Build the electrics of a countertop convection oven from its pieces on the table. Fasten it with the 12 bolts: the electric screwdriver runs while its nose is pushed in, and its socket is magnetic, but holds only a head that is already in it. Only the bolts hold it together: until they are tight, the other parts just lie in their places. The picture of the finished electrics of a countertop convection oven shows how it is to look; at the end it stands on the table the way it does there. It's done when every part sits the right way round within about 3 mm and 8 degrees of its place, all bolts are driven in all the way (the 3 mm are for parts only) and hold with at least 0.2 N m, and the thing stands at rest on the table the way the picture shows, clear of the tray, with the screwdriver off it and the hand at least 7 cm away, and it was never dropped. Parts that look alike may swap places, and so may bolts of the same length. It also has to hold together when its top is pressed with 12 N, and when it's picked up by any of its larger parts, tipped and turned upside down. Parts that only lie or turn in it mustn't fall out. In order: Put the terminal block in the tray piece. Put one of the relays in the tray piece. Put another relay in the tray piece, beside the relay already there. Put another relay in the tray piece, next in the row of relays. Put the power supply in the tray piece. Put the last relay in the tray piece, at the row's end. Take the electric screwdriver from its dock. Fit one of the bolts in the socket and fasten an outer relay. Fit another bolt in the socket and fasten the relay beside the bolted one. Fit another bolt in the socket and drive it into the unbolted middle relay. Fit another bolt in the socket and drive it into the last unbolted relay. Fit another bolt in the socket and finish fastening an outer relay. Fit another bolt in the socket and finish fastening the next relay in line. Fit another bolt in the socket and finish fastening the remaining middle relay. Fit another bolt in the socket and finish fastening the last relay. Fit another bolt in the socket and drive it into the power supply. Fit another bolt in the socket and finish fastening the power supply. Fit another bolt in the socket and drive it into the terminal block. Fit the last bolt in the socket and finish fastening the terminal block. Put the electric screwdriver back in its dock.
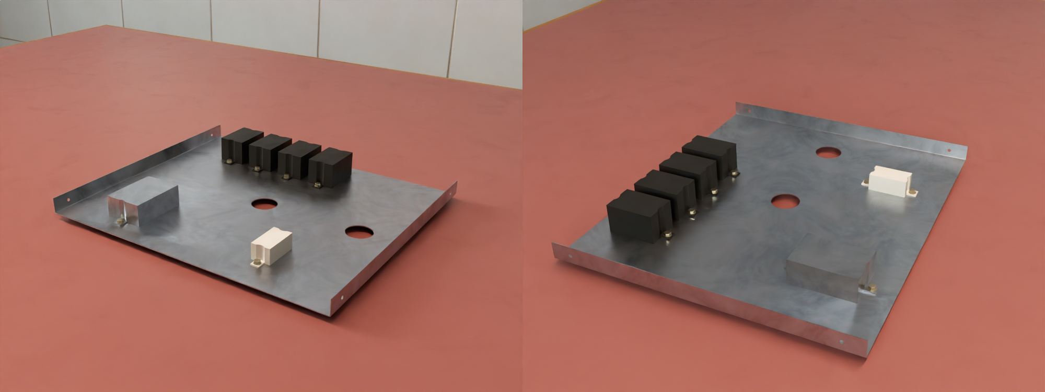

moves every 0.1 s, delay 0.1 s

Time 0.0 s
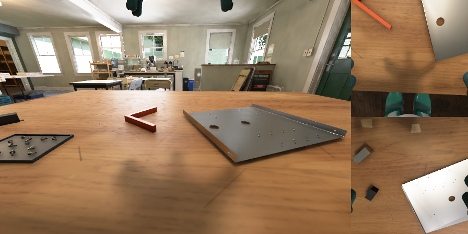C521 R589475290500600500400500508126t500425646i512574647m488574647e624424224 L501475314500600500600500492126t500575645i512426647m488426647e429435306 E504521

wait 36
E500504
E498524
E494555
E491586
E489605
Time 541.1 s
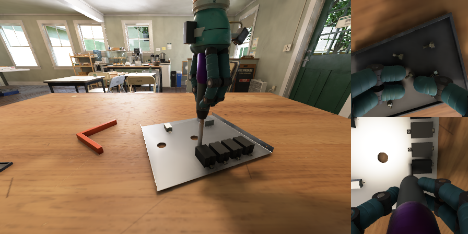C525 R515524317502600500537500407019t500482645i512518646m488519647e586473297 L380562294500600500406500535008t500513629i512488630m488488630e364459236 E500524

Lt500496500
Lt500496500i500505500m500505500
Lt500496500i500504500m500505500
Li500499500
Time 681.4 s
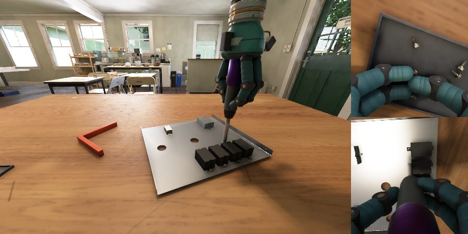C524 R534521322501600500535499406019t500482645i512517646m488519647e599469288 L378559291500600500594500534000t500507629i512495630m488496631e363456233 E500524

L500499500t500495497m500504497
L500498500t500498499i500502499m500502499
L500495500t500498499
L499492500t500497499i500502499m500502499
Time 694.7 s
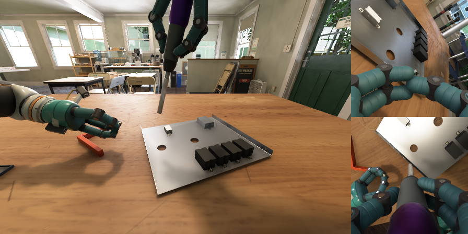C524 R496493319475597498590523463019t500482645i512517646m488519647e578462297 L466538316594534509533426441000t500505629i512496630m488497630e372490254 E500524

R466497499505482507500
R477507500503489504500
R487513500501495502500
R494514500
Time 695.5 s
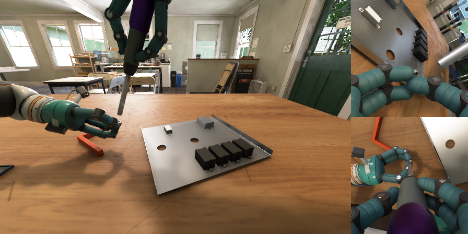C524 R480496318465594496593534491019t500482645i512517646m488519647e567466299 L466538316594534509533426441000t500505629i512496630m488497630e372490254 E500524

hold
hold
hold
hold
hold
hold
hold
hold
hold
Rt500530484
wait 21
R500501501
R500503502
R500505502
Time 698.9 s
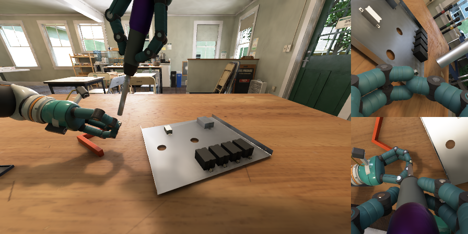C524 R479496318465594496593534491019t500482645i512517646m488519647e567466299 L466538316594534509533426441000t500505629i512496630m488497630e372490254 E500524

R500505502
R499506502
R498506501
R497505500
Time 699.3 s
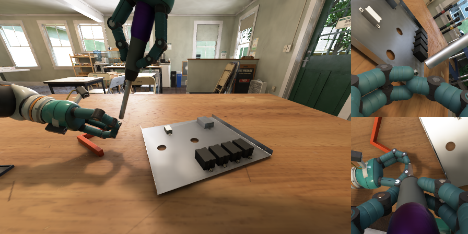C524 R479499319465594496593534491019t500482645i512517646m488519647e567467299 L466538316594534509533426441000t500505629i512496630m488497630e372490254 E500524

R497504499
R498503500
R499502500
R499501500501498500500
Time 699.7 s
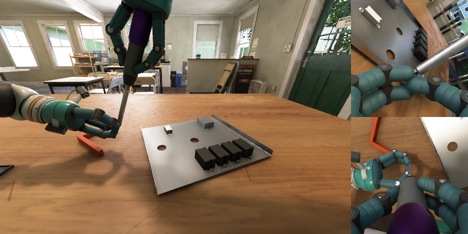C524 R478501319465594496593534491019t500482645i512517646m488519647e566468299 L466538316594534509533426441000t500505629i512496630m488497630e372490254 E500524

R499501500503494500500
R500501499507482501500
R500500499512469501500 L500499500
R500500499514463501500
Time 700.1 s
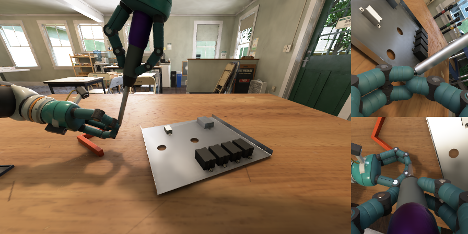C524 R478502319465594496593535512019t500482645i512517646m488519647e566469299 L466539316594534509533426441000t500505629i512496630m488497630e372490254 E500524

R500500499514463501500
R500501499505487501500
R500500500493519499500
R500500501485538498500
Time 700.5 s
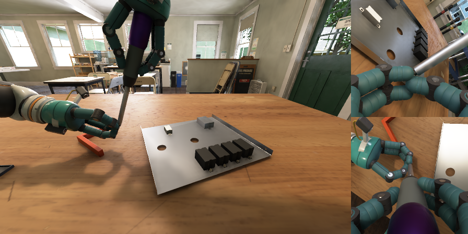C524 R478502319465594497584533543019t500482645i512517646m488519647e566469299 L466539316594534509533426441000t500505629i512496630m488497630e372490254 E500524

R500500501483544499500
R501500501483546499500
R501500501483547498500 Lt500498499i500503499m500502499
R500500501483546498500 Lt500499499
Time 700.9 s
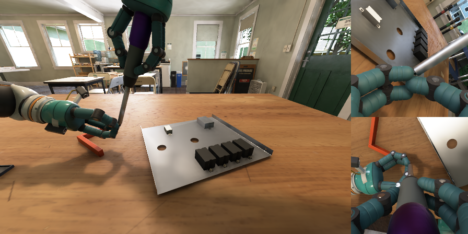C524 R478502319465594496591533474019t500482645i512517646m488519647e567469299 L466538316594534509533426441000t500505629i512496630m488497630e372490254 E500524

R500500501484543498500
R500499500492520499500
R500498500503492501500
R499498500506485501500
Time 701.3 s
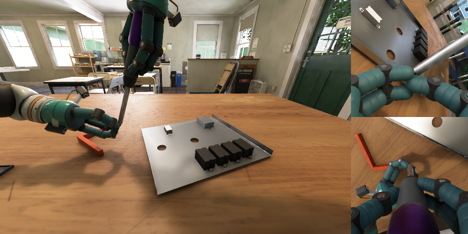C524 R478502320465594496572524435019t500482645i512517646m488519647e567468299 L466538316594534509533426441000t500505629i512496630m488497630e372490254 E500524

hold
hold
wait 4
Li500502499m500501500
L500501500t500499499
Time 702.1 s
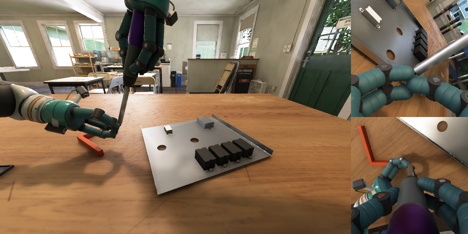C524 R478502320465594496578527444019t500482645i512517646m488519647e566468299 L466538316594534509533426441000t500505629i512496630m488497630e372490254 E500524

L499503500t500499500
L498505500i500501500m500501500
L498506501t500499500
L497508501
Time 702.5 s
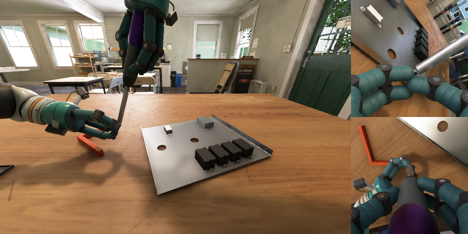C524 R478502320465594496578527444019t500482645i512517646m488519647e566468299 L465539316594534509533426441000t500506629i512496631m488497631e373491253 E500524

L497508500t500500499
L499505499m500500499
hold
L500500500
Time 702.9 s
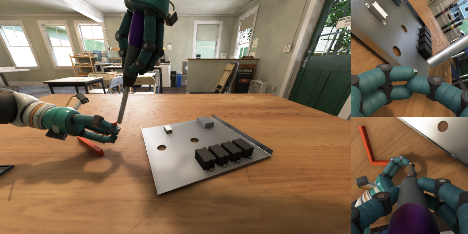C524 R478502320465594496578527444019t500482645i512517646m488519647e566468299 L465542316594534509533426441000t500506629i512496631m488497631e373493253 E500524

hold
hold
hold
hold
hold
hold
hold
hold
Lt500499500
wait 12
Lt500499499i500502498m500502499
Lt500497498i500503498m500503499
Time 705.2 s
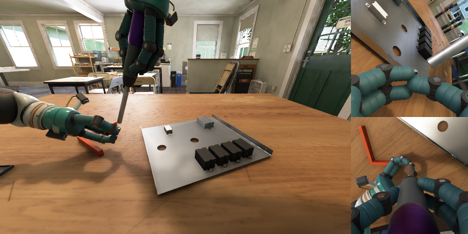C524 R478502320465594496578527444019t500482645i512517646m488519647e566468299 L465542317594534509533426441000t500506629i512497631m488496630e373493253 E500524

hold
hold
Lt500498499
Ri500476489
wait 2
R501498500501498500500
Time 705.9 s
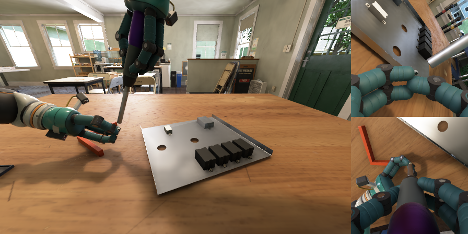C524 R478502320465594496578527444019t500482645i512517646m488519647e566468299 L465542317594534509533426441000t500506629i512497630m488497630e373493253 E500524

R501497500502494500500 L500499501
R501494499504488500500 L501497501
R502491498507482500500 L502496501
R502489498509477500500 L502495501
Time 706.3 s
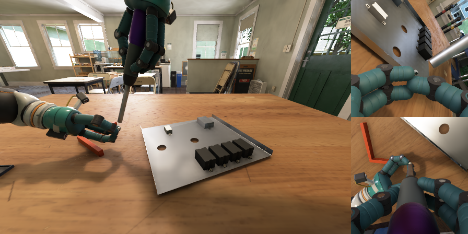C524 R478501320465594496583529452019t500482645i512517646m488519647e566468299 L465542317594534509533426441000t500506629i512497630m488497630e373492253 E500524

R502489498509476500500 L502494500
R502491499507479500500 L502494500
R502494499505486500500 L502495500
R501496500503492500500 L502497500
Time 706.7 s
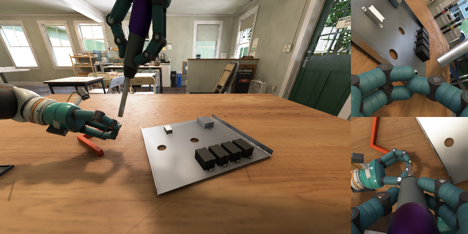C524 R479497319466594496593533486019t500482645i512517646m488519647e566465299 L466539317594534509533426441000t500506629i512497630m488497630e373491254 E500524

L501498500
L500498500
R500499500500500500500
L500500500
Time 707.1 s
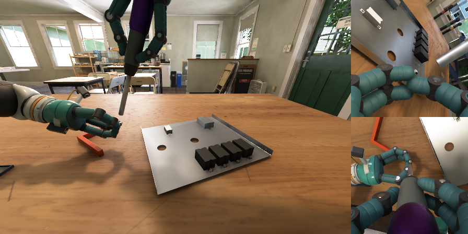C524 R479496319467594496594533494019t500482645i512517646m488519647e566465299 L466538317594534509533426441000t500506629i512497630m488497630e373491254 E500524

hold
hold
L500500500
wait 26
Rm500472488
hold
hold
hold
R500500500
R500502501
R499504502
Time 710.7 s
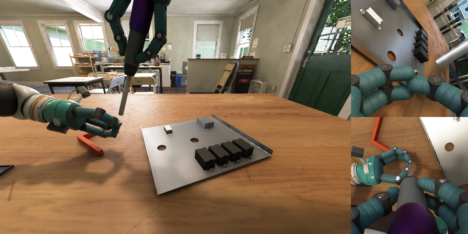C524 R479496319467594496594533494019t500482645i512517646m488519647e566465299 L466538317594534509533426441000t500506629i512497630m488497630e373491254 E500524

R498506503
R498507502
R498507501
R498506500 Li500503498
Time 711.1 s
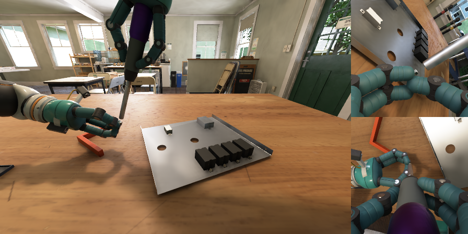C524 R479500320467594496594533494019t500482645i512517646m488519647e566466299 L466538317594534509533426441000t500506629i512497630m488497630e373491254 E500524

R498504500 L500499500
R498502500
hold
R500501499501498500500t500530485
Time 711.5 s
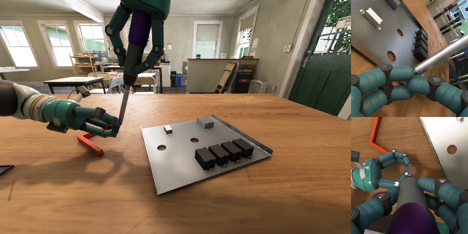C524 R478501320467594496594533494019t500482645i512517646m488519647e565468299 L466538317594534509533426441000t500506629i512497630m488497630e373490254 E500524

R500501499503494500500
R499501499506483501500 Li500502499
R499500500511470501500
R500499500514463501500
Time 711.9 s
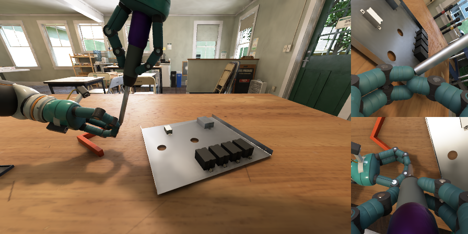C524 R477502320466594496593534513019t500482645i512517646m488519647e565468299 L466538317594534509533426441000t500506629i512496631m488497630e373491254 E500524

R500499499514462502500
R500500500505485501500
R500500500494516500500
R499500500487536499500 L500500500
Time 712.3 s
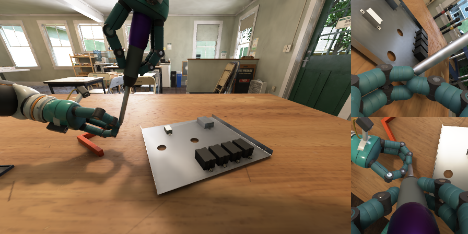C524 R478502320466594497583531546019t500482645i512517646m488519647e565468299 L466538317594534509533426441000t500506629i512496631m488497630e373491254 E500524

R500500500484544498500
R500500500483547498500
R501501500483547498500
R501501500483546499500
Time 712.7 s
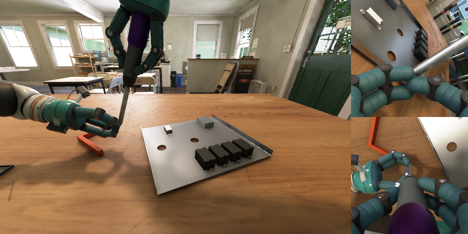C524 R478502320467594496592532479019t500482645i512517646m488519647e565468299 L466538317594534509533426441000t500506629i512496631m488497630e373491254 E500524

R501500501484544499500 Lt500498499
R500499500492523499500
R499499500502494500500
R499499500505485501500
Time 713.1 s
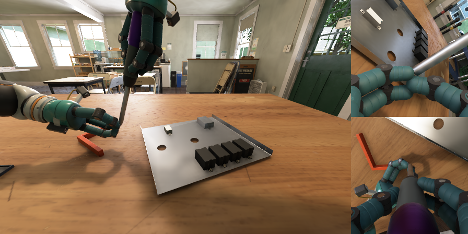C524 R478502320467594496573524436019t500482645i512517646m488519647e566467299 L466538317594534509533426441000t500505629i512496631m488497630e373491254 E500524

R500500500503492501500
R500500499501498500500
hold
hold
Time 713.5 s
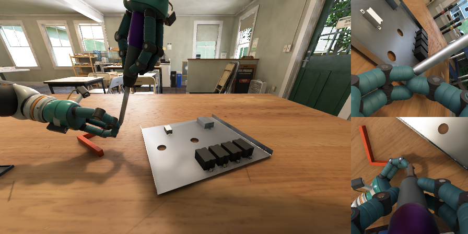C524 R478502320467594496580526446019t500482645i512517646m488519647e565467299 L466538317594534509533426441000t500505629i512496631m488497630e373491254 E500524

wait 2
Lt500499499i500502499m500501499
L500500499
L500501499
L499503500i500501500m500501500
L498506500t500499500
L497508499
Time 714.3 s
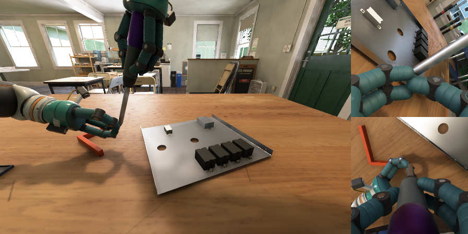C524 R478502320467594496580526446019t500482645i512517646m488519647e565467299 L466539317594534509532426441000t500506629i512497631m488497630e373491254 E500524

L496509499t500500499
L497506500t500501500i500499500m500499500
Lt500501500
Lt500499500
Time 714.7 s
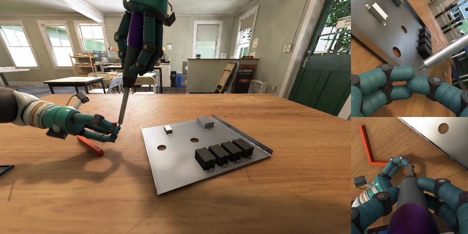C524 R478502320466594496580526446019t500482645i512517646m488519647e565468299 L465542317594534509533426441000t500506629i512497631m488497631e373493253 E500524

R500498500 Lt500499500
Lm500501500
hold
hold
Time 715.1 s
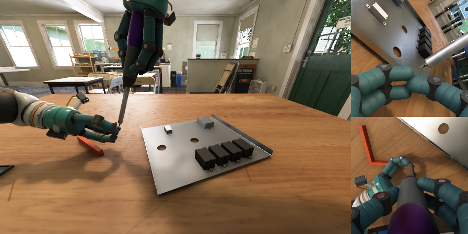C524 R478502320466594496580526446019t500482645i512517646m488519647e565467299 L464542317594534509533426441000t500506629i512496631m488496631e373493253 E500524

hold
hold
hold
hold
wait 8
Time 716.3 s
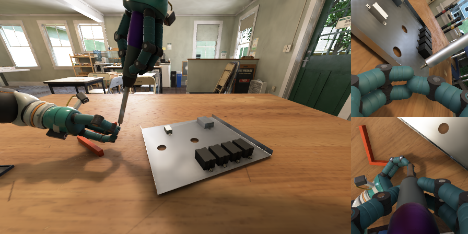C524 R478502320466594496580526446019t500482645i512517646m488519647e565467299 L464542317594534509533426441000t500506629i512496631m488496631e373493253 E500524

hold
hold
hold
hold
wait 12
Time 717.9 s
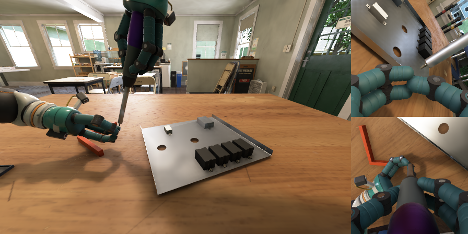C524 R478502320466594496580526446019t500482645i512517646m488519647e565467299 L464542317594534509533426441000t500506629i512496631m488496631e373493253 E500524

hold
hold
hold
hold
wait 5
